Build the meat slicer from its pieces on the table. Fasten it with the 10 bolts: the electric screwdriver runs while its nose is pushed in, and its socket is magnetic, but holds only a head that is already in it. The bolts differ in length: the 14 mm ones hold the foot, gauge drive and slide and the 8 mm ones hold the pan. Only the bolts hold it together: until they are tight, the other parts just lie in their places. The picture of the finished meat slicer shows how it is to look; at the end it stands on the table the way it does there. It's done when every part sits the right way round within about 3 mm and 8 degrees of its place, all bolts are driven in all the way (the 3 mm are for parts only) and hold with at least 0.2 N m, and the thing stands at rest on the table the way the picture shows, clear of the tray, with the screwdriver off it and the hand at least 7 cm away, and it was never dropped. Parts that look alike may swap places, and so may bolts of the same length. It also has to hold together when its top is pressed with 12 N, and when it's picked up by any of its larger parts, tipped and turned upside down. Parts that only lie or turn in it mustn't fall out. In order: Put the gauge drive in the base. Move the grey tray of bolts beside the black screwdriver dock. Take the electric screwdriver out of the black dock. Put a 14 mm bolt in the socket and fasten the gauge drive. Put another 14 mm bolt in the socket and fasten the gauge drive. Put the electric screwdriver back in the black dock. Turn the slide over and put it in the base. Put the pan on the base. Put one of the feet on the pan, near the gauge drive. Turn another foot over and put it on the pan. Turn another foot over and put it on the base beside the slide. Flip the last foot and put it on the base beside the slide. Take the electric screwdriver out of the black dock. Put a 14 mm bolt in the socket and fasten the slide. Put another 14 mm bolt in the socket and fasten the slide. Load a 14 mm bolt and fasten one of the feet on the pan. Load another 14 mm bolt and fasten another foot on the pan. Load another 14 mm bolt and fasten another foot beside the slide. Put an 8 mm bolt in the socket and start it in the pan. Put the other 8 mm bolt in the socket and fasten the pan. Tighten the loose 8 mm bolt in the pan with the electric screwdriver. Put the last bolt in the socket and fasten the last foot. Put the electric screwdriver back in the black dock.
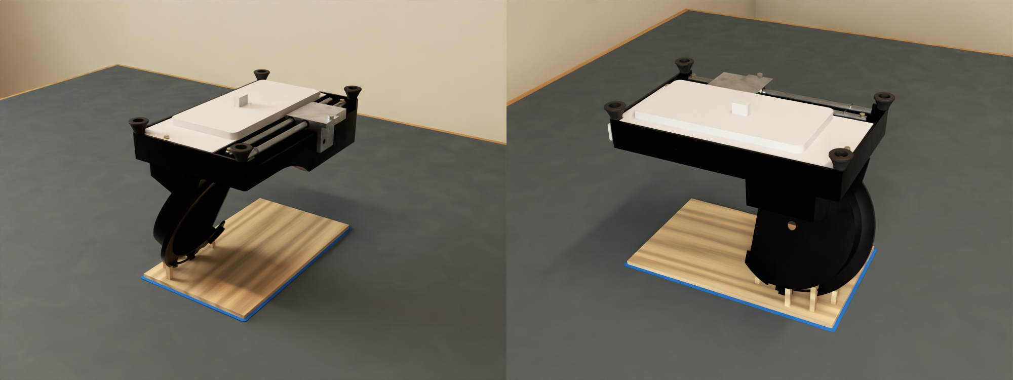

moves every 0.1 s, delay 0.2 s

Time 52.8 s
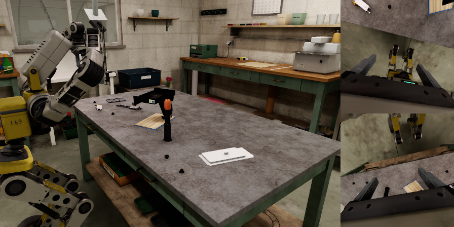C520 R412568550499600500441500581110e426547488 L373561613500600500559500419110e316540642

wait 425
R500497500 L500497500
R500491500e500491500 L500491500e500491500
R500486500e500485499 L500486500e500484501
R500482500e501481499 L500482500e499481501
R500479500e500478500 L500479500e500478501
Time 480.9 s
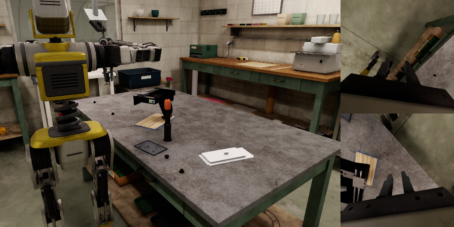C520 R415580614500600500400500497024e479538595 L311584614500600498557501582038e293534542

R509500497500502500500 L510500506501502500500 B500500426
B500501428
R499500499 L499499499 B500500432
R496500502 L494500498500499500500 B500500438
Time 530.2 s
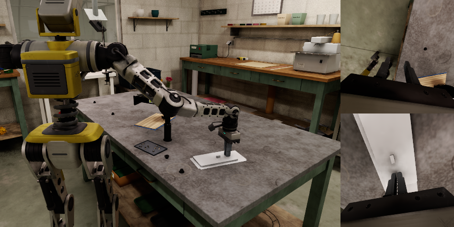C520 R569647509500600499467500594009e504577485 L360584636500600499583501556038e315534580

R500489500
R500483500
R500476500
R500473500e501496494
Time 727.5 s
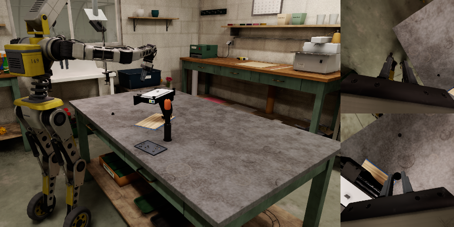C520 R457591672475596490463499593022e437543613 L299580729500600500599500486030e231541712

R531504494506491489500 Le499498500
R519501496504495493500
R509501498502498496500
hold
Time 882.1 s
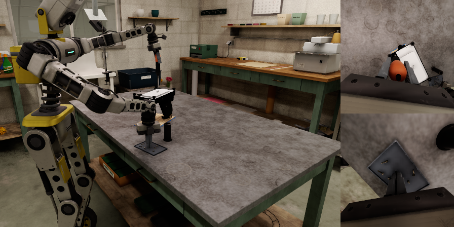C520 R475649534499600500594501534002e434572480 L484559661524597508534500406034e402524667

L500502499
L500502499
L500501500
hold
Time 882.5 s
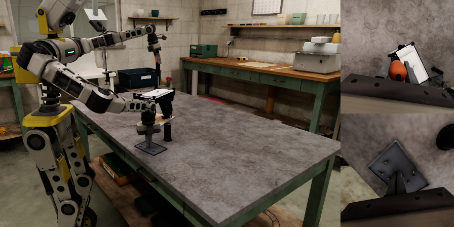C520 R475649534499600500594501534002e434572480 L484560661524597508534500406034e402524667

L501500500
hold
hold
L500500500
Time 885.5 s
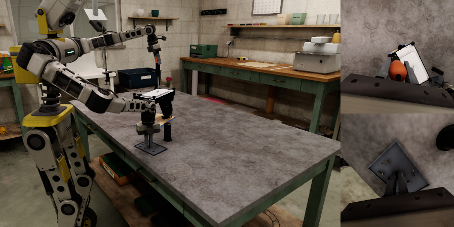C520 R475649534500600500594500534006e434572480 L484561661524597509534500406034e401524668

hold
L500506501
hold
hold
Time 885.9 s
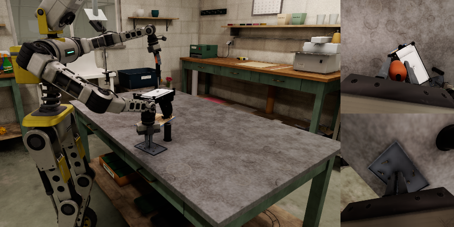C520 R475649534500600500594500534006e434572480 L484561661524597509534500406034e402524668

R500501501
R500501501500500501503
R500501502500500500503
R500501502500500500494
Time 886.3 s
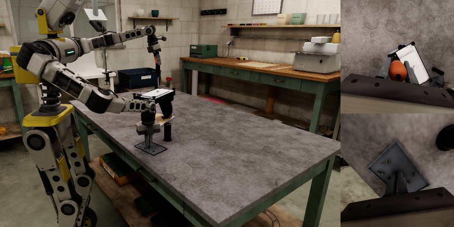C520 R475649534500600500594500534006e434572480 L484562661524597509534500406034e401525668

hold
hold
hold
hold
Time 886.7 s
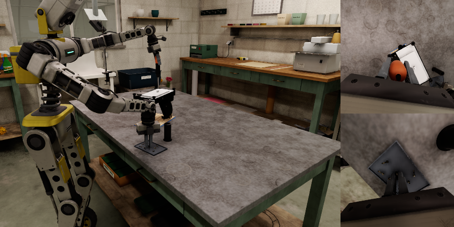C520 R475649534499600500594501534003e434572480 L484562661524597509534500406034e401525668

hold
hold
hold
L501505500
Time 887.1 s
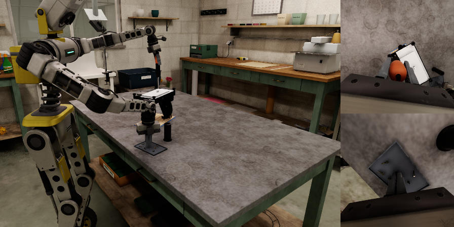C520 R475649534499600500594501534002e434572481 L484562661524597509534500406034e401525668

hold
hold
hold
hold
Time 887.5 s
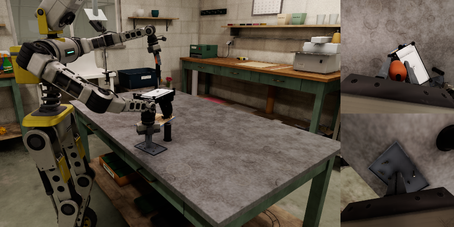C520 R475649534499600500594501534002e434572481 L484562661524597509534500406034e401525668

L500505500
hold
hold
hold
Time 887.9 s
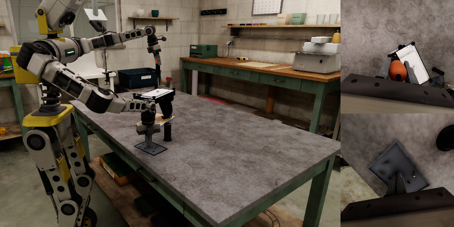C520 R475649534499600500594501534002e434572481 L484562661524597509534500406034e401525668

hold
L501505500
hold
L501505500
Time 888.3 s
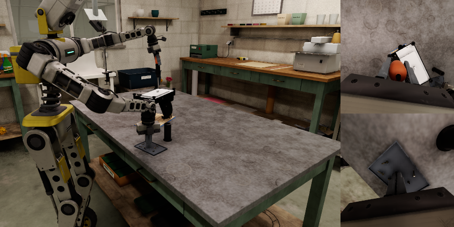C520 R475649534499600500594501534002e434572481 L484562661524597509534500406034e401525668

hold
hold
L501505500
hold
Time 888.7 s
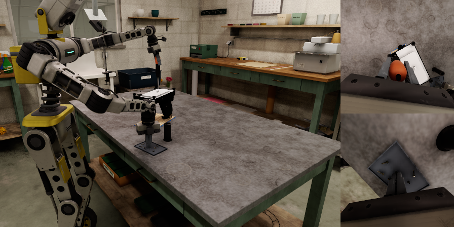C520 R475649534499600500594501534002e434572481 L484562661524597509534500406034e401525668

hold
L500505500
hold
hold
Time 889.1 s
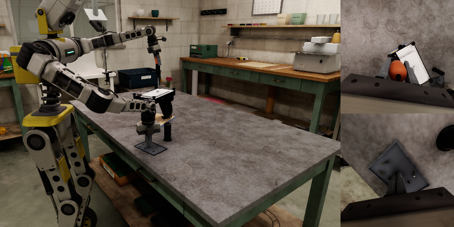C520 R475649534499600500594501534002e434572481 L484562661524597509534500406034e401525668

hold
L501506500
hold
hold
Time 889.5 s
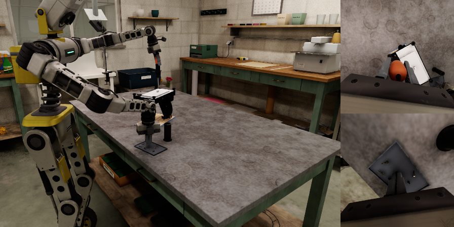C520 R475649534499600500594501534002e434572481 L484562661524597509534500406034e401525668

hold
hold
hold
L501506500
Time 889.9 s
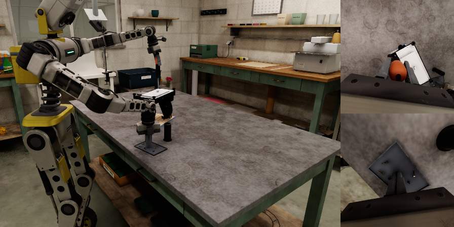C520 R475649534499600500594501534002e434572481 L484563661524597509534500406034e401525668

hold
L500505500
hold
hold
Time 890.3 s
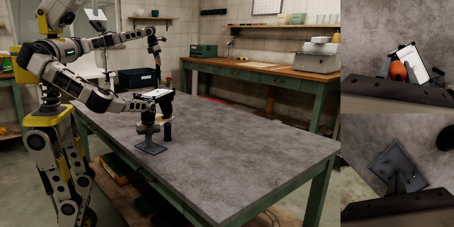C520 R475649534499600500594501534002e434572481 L484563661524597509534500406034e401525668

hold
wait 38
R500500501
R500497501 L500504501
R500492501501500500500 L500500501
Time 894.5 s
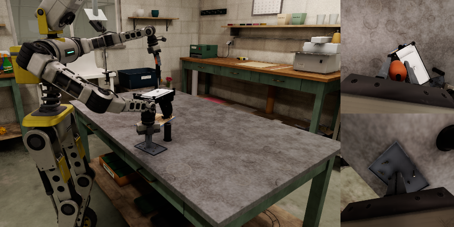C520 R475649534499600500594501534002e434572481 L484563661524597509534500406034e401525668

R501486501502500500500 L500495500
R499484501505501502500 L500490500e502493499
R496484502510503504500 L500482499
R493486502516504505500 L500476498
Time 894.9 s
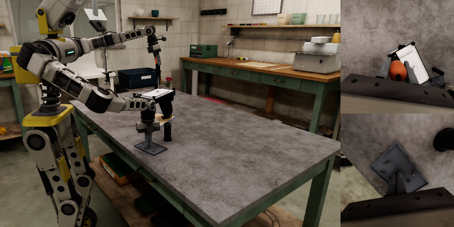C520 R475646535499600502594500534002e434571478 L484562661524597508534500406034e401525668

R491490504521505507500 L500476496
R490491506525506507500 L499478491
R489491506527507507500 L497481483
R490490505528507507500 L495486473
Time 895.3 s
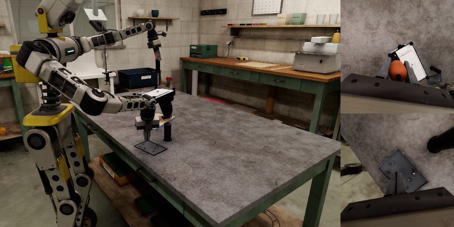C520 R473640536492597524596500529002e431571469 L484553661524597508534500406034e403521667

R492489505528507506500e478515478 L494491464
R492488505528507505500 L493496458e505494496
R492487504529507505500 L492498455
R493488503529507504500 L492498453
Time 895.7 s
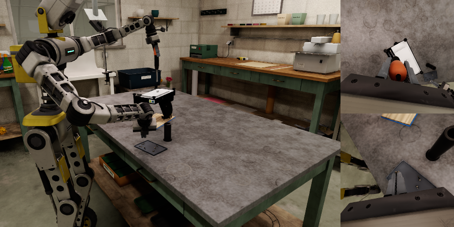C520 R468635539488577562598500518002e421578459 L482547650524597509534500406034e405520665

R493489502528507502500 L493501453
R493488502527507502500 L493501454
R493489501524506501500 L492500454e515492487
R494491500518504501500 L492501454
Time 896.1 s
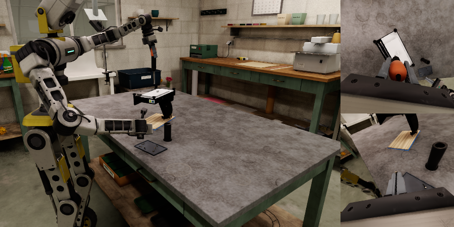C520 R465629540493543590600500507002e409586456 L479547629524597509534500406034e409517662

R496494500512503501500 L493503454
R499497501507502500500 L493505455
R499499500 L492507456e519493480
L492507455
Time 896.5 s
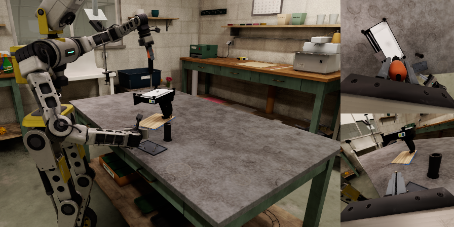C520 R463625540500516599600501500002e401593458 L476548609524597509534500406034e417514656

L492507455
L492509455
L492510455
L493511455e519496469
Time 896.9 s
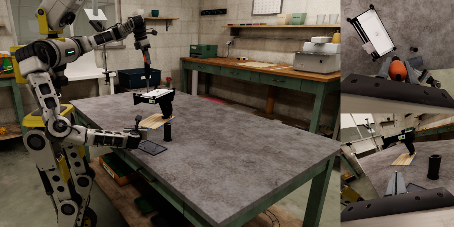C520 R463625540501514599600500499002e400593458 L472552589524597509534500406034e425512646

R500500500 L494513456
L494516457
L493518458
L492519459
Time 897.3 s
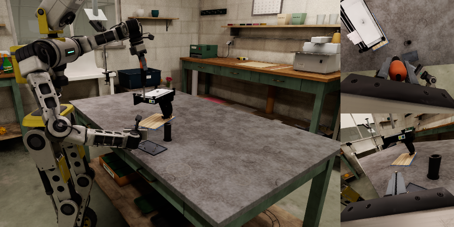C520 R463625540501514599600500499002e400593458 L469557569524597509534500406034e434511632

L492520461e511505465
L494521465
L495520470
L496516478
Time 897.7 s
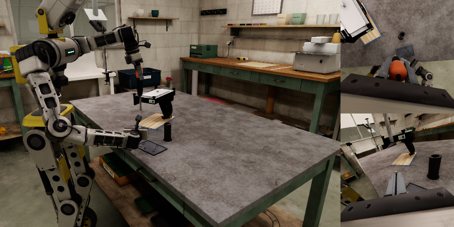C520 R463625540501514599600500499002e400593458 L466566551524597509534500406034e441514617

L497511486
L499506493
hold
hold
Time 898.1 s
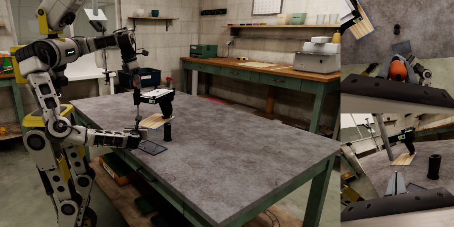C520 R463625540501514599600500499002e400593458 L464574540524597509534500406034e443517607

hold
L499499500
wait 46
L500501500
L501505501
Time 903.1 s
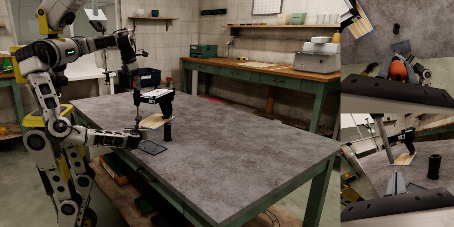C520 R463625540501514599600500499002e400593458 L464575540524597508534500406034e443518607

L501509501
L500511500
L500509500
L500505500
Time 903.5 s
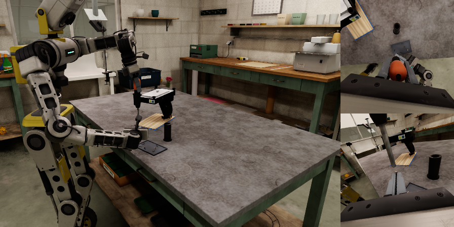C520 R463625540501514599600500499002e400593458 L465578540524597509534500406034e443519607

L500503500
L500503500
L500503500
hold
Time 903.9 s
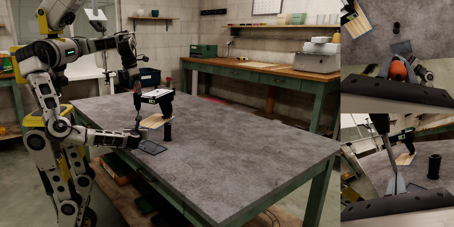C520 R463625540501514599600500499002e400593458 L465580540524597508534500406034e444521607

hold
hold
L500500500
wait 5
R500499500501500500500
hold
hold
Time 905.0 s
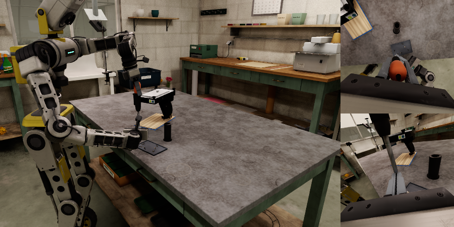C520 R463625540501514599600500499002e400593458 L465581540524597509534500406034e444521607

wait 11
L500500500500502500500
L500500499500508500500e500497502
L500500499500515500500
L500500499500523500500
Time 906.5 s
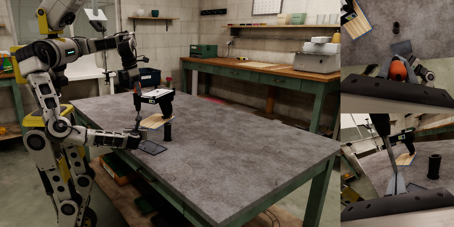C520 R463625540501513599600500499002e400594458 L465581540524597508531500405034e444521607

L500500498500528500500
L500499498500529500500
L499500498500529500500
L499500498500530500500e498501511
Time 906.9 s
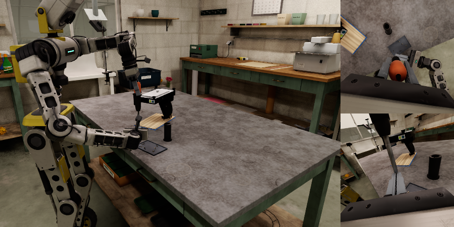C520 R463625540501513599600500499002e400593459 L465581539525597499495500400034e443521611

L499500498500530500500
L499499498500530500500
L498500498500526500500
L499500499500515500500
